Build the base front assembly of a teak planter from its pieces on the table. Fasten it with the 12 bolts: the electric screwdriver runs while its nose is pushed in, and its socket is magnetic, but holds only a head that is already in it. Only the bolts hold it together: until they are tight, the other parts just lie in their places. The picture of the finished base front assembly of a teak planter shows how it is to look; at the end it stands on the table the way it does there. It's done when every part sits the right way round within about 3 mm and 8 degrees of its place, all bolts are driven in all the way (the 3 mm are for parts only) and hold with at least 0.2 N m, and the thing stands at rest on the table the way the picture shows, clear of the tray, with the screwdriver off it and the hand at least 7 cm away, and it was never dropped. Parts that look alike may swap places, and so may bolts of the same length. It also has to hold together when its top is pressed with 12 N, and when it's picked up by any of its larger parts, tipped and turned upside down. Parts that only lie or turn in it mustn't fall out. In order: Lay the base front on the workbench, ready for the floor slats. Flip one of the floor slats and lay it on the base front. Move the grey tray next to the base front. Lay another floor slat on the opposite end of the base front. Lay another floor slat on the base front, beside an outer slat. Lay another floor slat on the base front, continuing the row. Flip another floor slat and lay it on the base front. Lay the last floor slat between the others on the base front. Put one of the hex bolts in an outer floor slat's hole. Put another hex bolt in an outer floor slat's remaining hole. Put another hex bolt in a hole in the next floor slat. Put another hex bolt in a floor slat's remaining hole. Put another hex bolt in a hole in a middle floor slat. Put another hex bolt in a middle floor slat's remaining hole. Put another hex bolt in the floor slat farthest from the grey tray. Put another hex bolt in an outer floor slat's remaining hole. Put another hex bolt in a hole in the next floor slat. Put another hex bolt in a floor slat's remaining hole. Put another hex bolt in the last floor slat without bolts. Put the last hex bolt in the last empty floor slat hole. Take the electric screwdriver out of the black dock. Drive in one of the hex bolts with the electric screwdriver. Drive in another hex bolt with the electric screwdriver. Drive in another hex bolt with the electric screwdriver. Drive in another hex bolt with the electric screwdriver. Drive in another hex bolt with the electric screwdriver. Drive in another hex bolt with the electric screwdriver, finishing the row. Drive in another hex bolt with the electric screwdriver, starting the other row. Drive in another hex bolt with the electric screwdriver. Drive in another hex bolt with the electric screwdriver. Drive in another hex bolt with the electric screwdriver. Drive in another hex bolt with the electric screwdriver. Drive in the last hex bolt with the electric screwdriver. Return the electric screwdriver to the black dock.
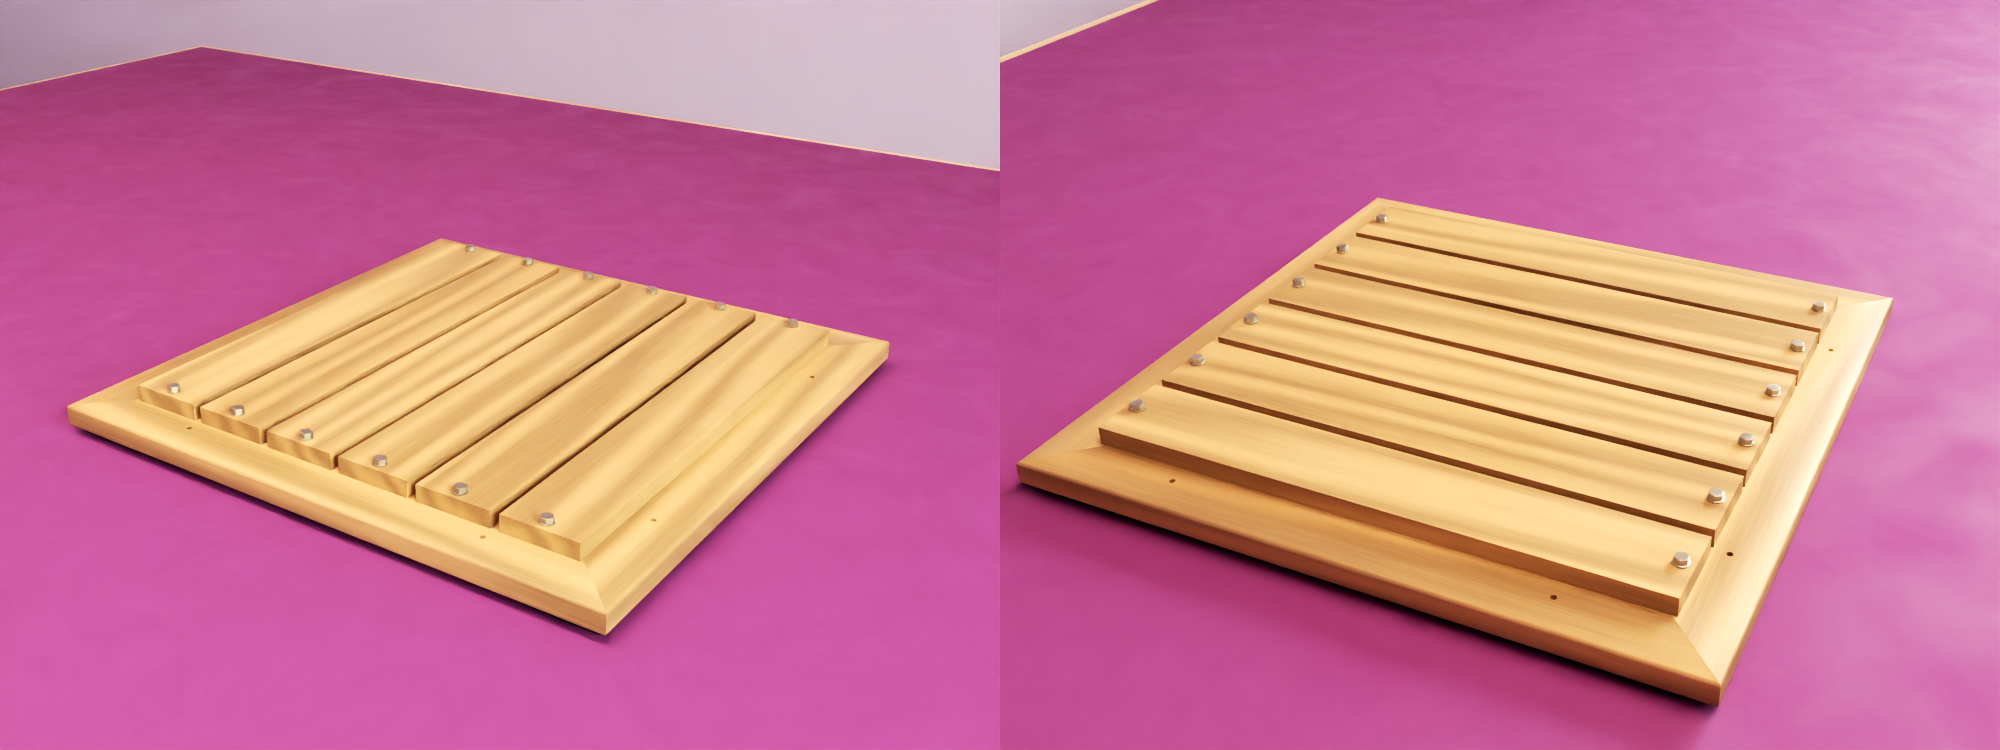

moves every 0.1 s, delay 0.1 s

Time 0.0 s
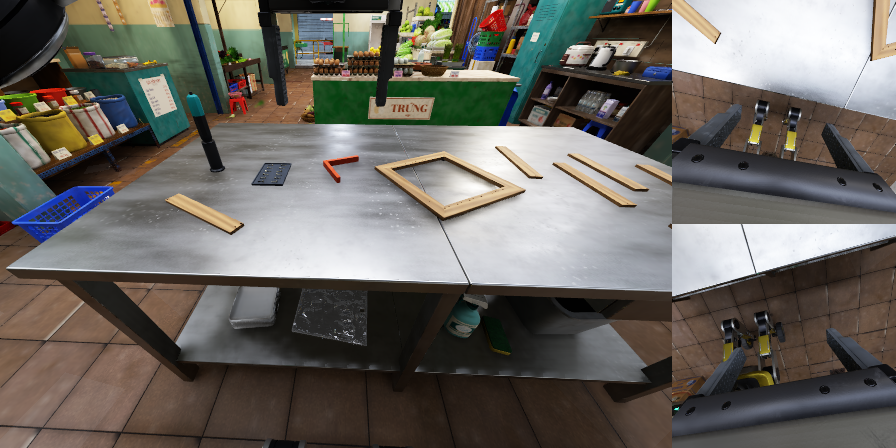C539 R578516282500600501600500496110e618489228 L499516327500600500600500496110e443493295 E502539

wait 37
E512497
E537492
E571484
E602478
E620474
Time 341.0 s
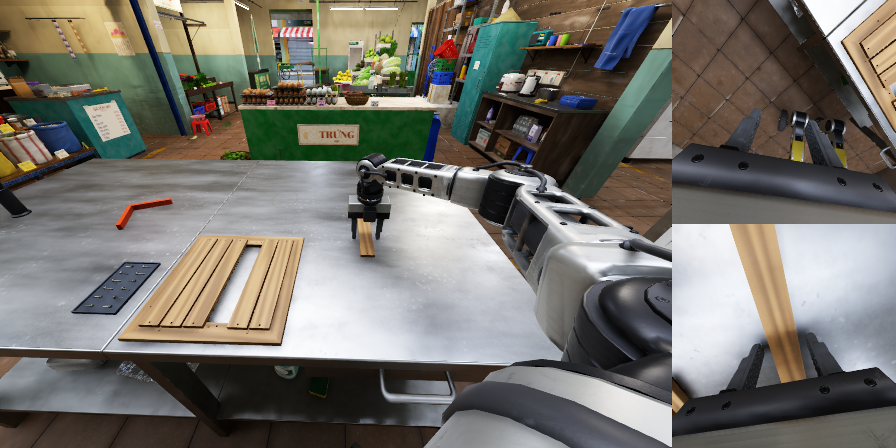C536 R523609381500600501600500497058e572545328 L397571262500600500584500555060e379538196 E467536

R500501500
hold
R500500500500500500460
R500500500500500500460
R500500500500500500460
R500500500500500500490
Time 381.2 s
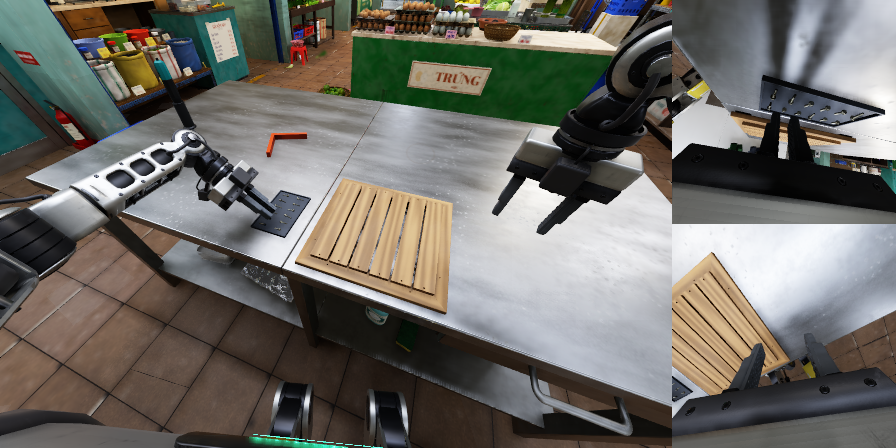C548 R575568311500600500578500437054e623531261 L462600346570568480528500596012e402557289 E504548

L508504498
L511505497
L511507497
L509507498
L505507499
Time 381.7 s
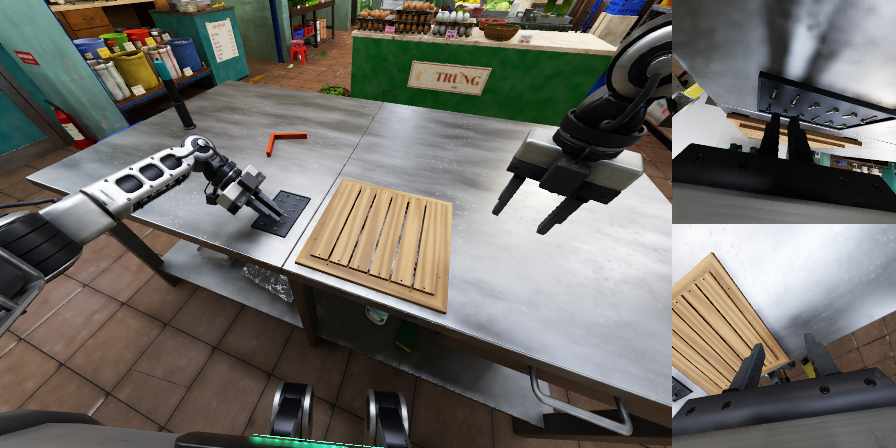C548 R575568311500600500578500437054e623531261 L467603345570568479528500596012e403558289 E504548

L502506499
L500505499
hold
hold
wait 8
L500501500500500500495
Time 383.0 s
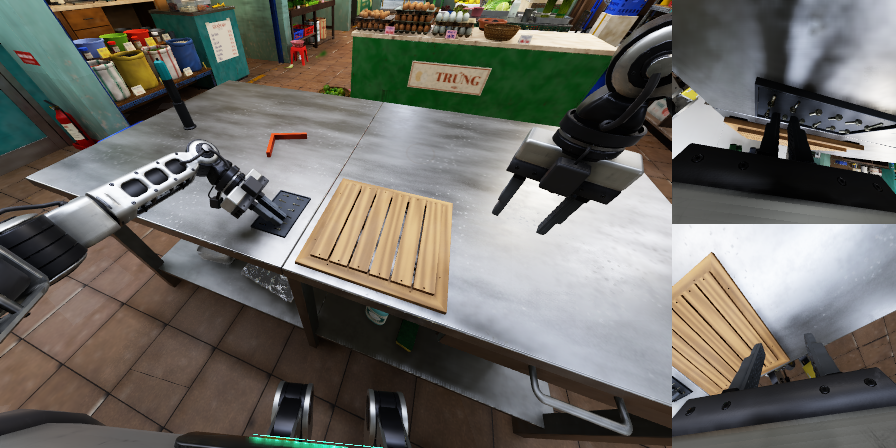C548 R575568311500600500578500437054e623531261 L468605344570568480528500596012e404559289 E504548

hold
L500501500500500500497
hold
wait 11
L500498500
L500492500
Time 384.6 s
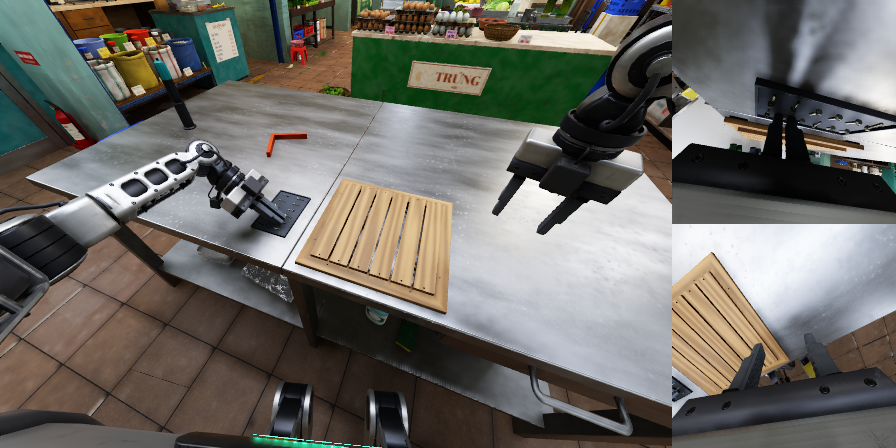C548 R575568311500600500578500437054e623531261 L467605344570568480528500596006e403559288 E504548

L501481500
L503475502503501501500
L508476505509503502500
L514481508514506504500
L520489512520510507500
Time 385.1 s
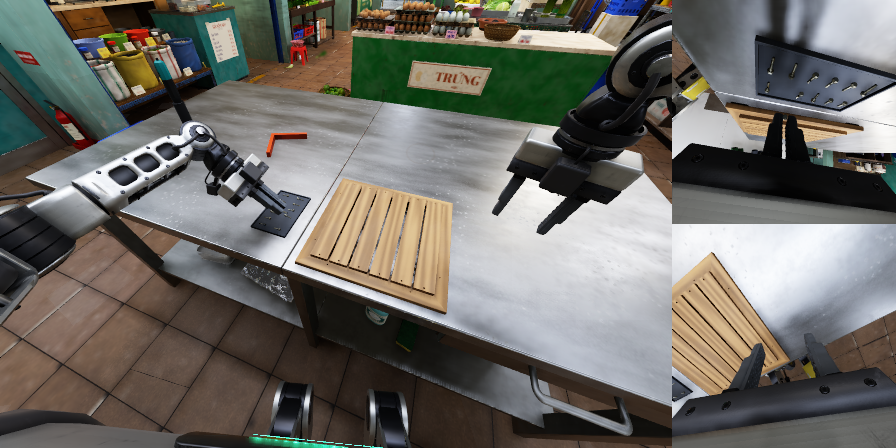C548 R575568311500600500578500437054e623531261 L471594346567572485532490594006e402555290 E504548

L525495516525513509500
L527498517526514510500
L527499517526514511500
L527499517525515512500
L526499517524516513500
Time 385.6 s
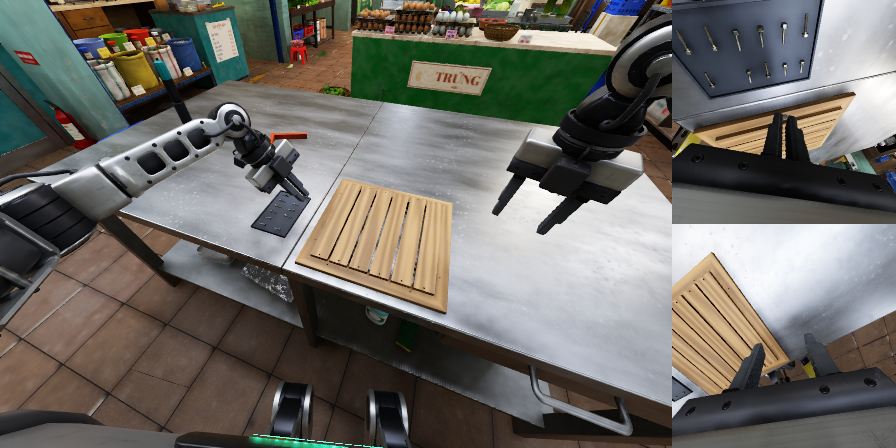C548 R575568311500600500578500437054e623531261 L483593354552585504556462573006e408552295 E504548

L526498517523516514500
L526498517523516515500
L526497517522516516500
L526497517521516517500
L526496518520516518500
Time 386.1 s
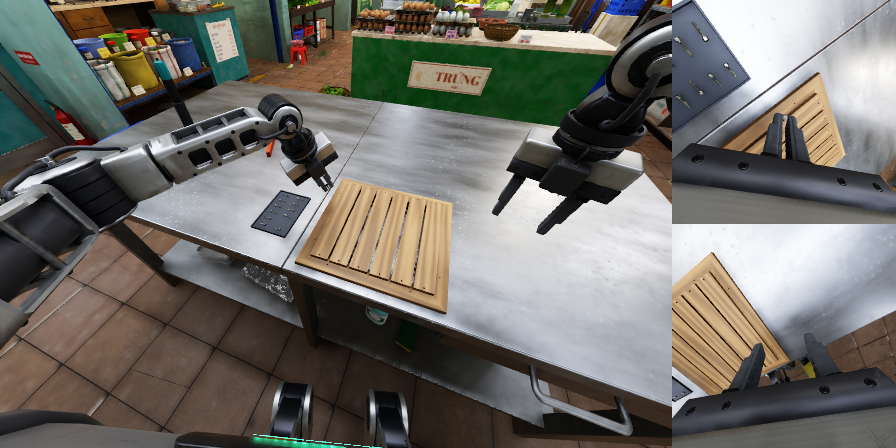C548 R575568311500600500578500437054e623531261 L497592363532590528585459534006e421548303 E504548

L526496517519516519500
L526496517518515520500
L525498516517514520500
L522502513514512518500
L517506510510509514500
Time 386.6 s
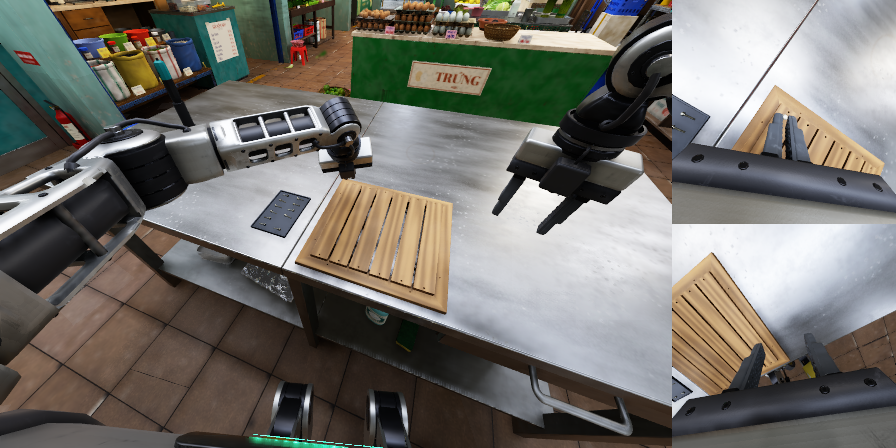C548 R575568311500600500578500437054e623531261 L512591373510584553599491496006e443541309 E504548

L509512506506505508500
L503514502503503503500
L501512500
L500507500500500500500
hold
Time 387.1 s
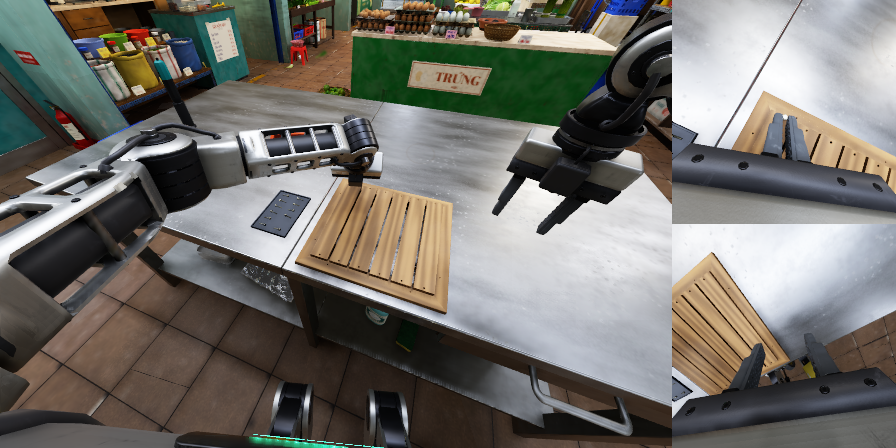C548 R575568311500600500578500437054e623531261 L515596374507582557599499490006e448542309 E504548

hold
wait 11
L500501500
L500503500
L499505501
L499505501
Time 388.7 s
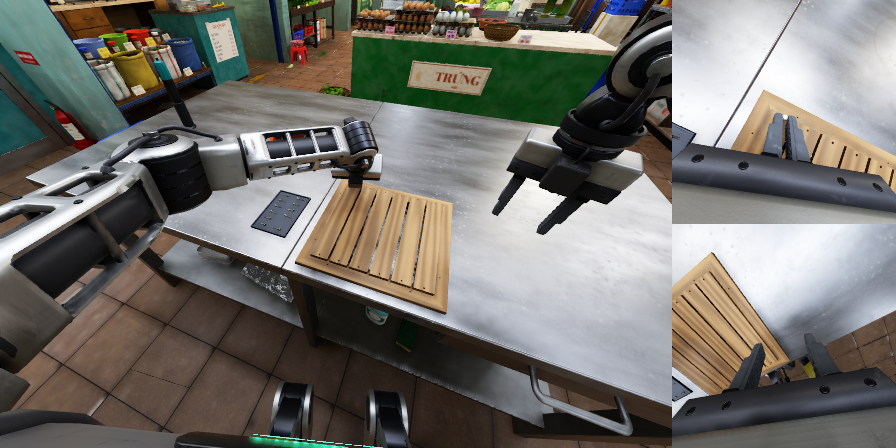C548 R575568311500600500578500437054e623531261 L514597374507582557599499490006e448543308 E504548

L499504501
L499504500
L500504500
L500503500
hold
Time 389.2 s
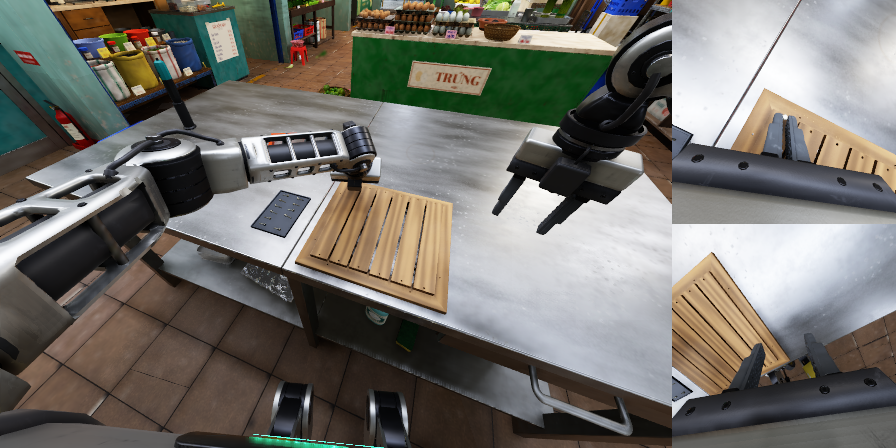C548 R575568311500600500578500437054e623531261 L514599375507582557599499490006e448544308 E504548

L500501500
hold
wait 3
Le501492502
hold
L500499500500500500506
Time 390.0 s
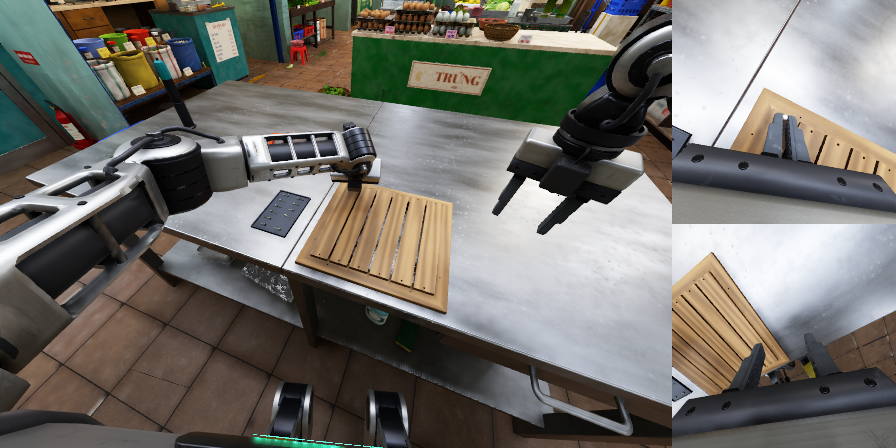C548 R575568311500600500578500437054e623531261 L514599375507582557599499490006e448543308 E504548

hold
hold
hold
hold
hold
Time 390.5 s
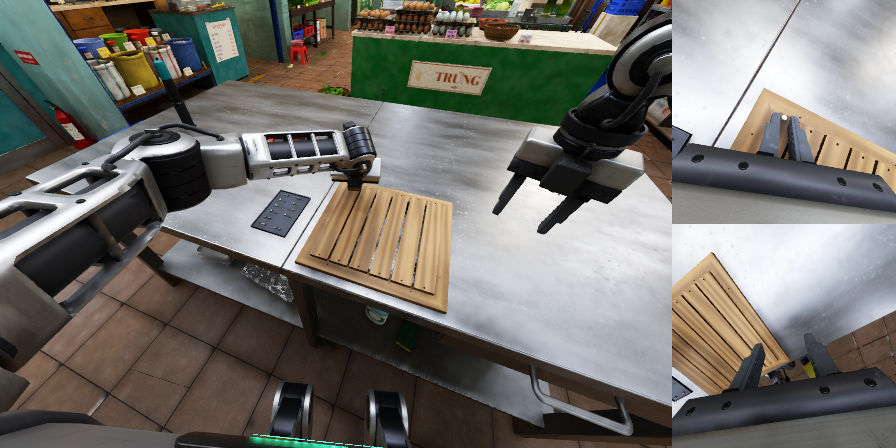C548 R575567311500600500578500437054e623531261 L514599375507582557599499490012e448542309 E504548

hold
hold
hold
hold
hold
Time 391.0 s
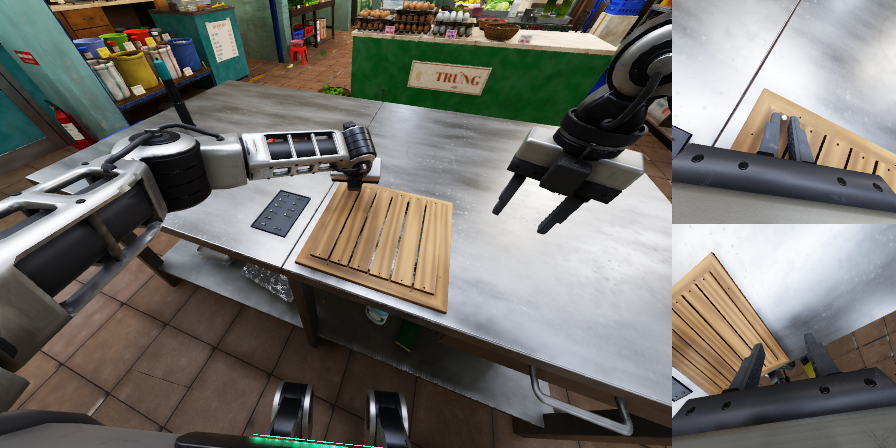C548 R575567311500600500578500437054e623531261 L514599375507582557599499490012e448542309 E504548

hold
hold
hold
hold
hold
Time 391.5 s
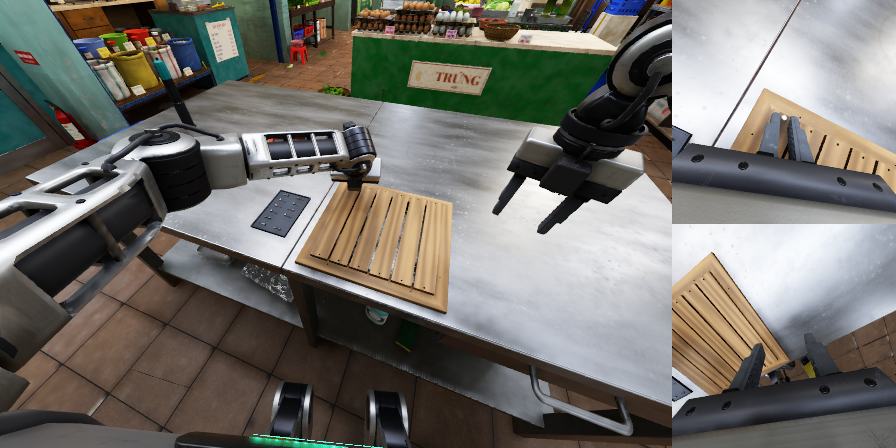C548 R575567311500600500578500437054e623531261 L514599375507582557599499490012e448542309 E504548

L500498500
L500496499
L499489497
L497482495499499499500
L491481494495496494500
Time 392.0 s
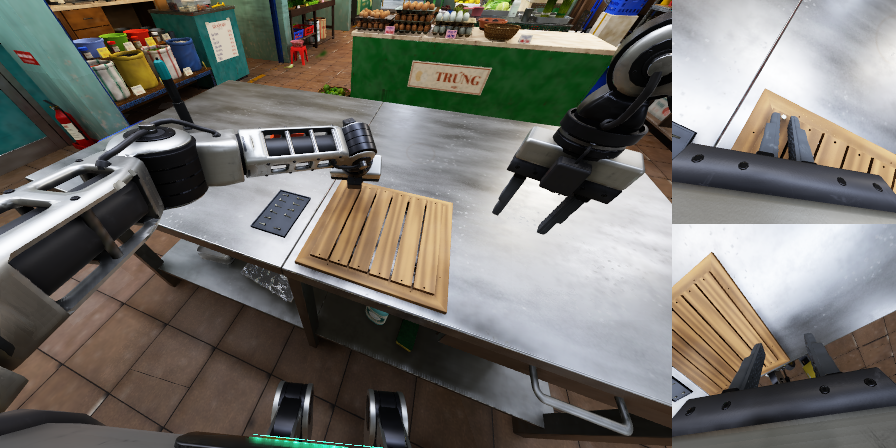C548 R575568311500600500578500437054e623531261 L513595373507582557600498491012e446540309 E504548

L483487492491494490500
L474495492487491485500
L468501491483488482500
L465504491480486481500
L465505490479485482500
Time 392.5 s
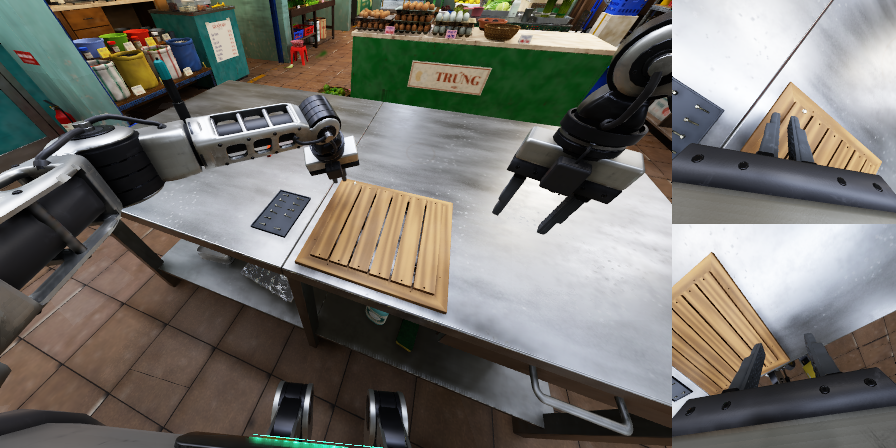C548 R575567311500600500578500437054e623531261 L501592369520589540596474509012e433540308 E504548

L465505490478485483500
L465504490477485484500
L464503490476485485500
L464502490476485486500
L465502490476486488500
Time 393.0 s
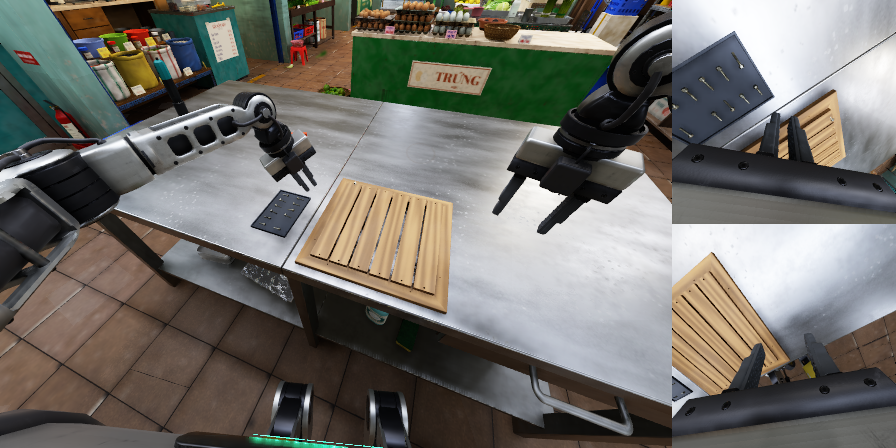C548 R575567311500600500578500437054e623531261 L481594364543590508575460553012e415545301 E504548

L465503490475486489500
L465502491474486490500
L464502491473487491500
L466502491473488492500
L468503491474489494500
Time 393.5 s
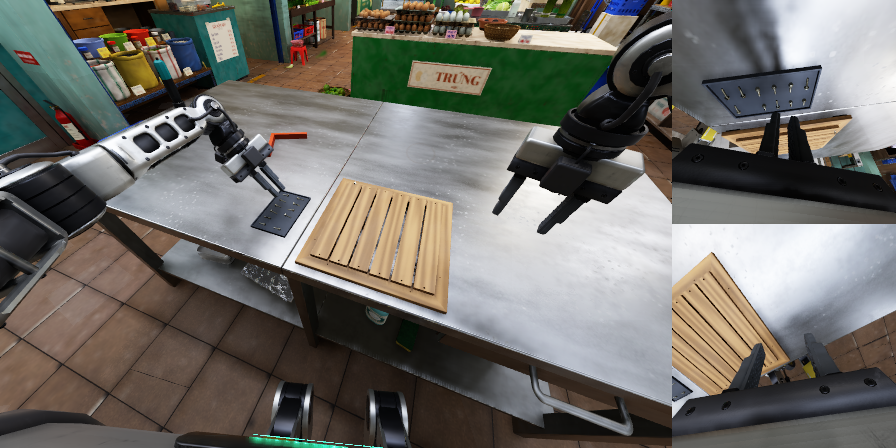C548 R575567311500600500578500437054e623531261 L463594359559579482554478582012e412547299 E504548

L475507493479492496500
L482511496486495497500
L491512498492498498500
L496510499497499500500
L499506500
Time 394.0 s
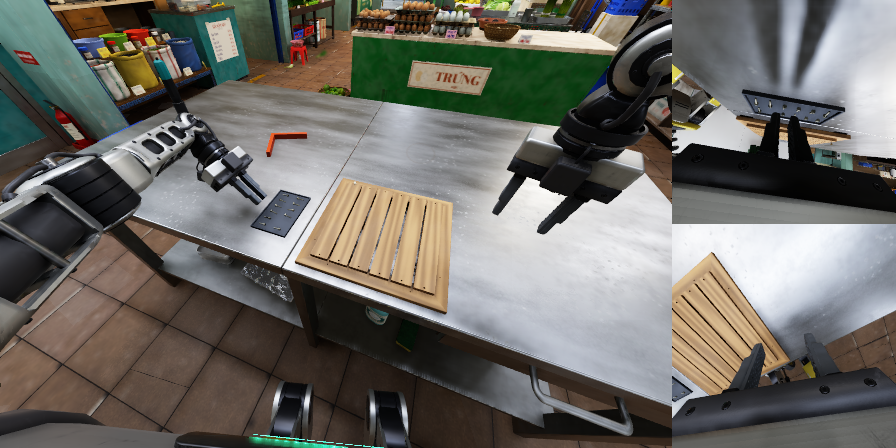C548 R575567311500600500578500437054e623531261 L454599356567567468543500590012e421548303 E504548

hold
hold
hold
hold
hold
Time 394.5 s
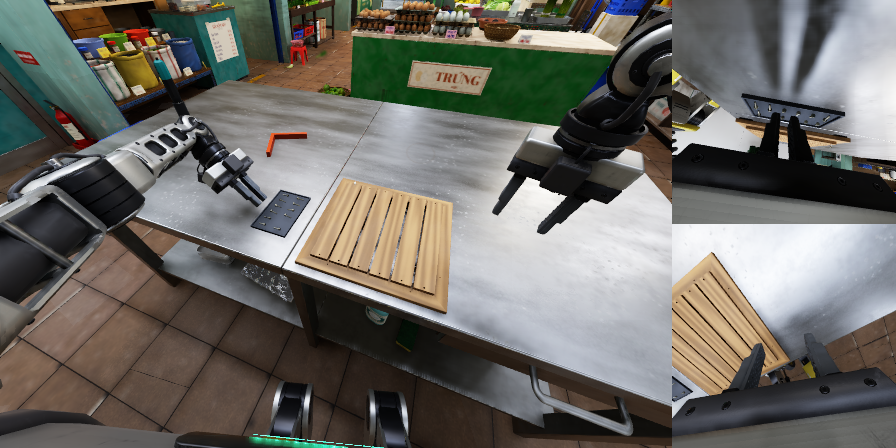C548 R575567311500600500578500437054e623531261 L453600356566568468543500590012e422548303 E504548

hold
hold
hold
hold
hold
